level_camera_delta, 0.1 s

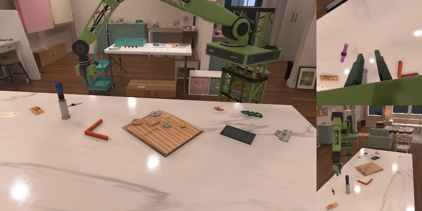R -406 468 1147, 7 100 1, 96 -6 -29, 30. Base. Camera 593, 0 45 89, 100 0 0

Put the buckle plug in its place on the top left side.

R453527506501528503500 B500500500
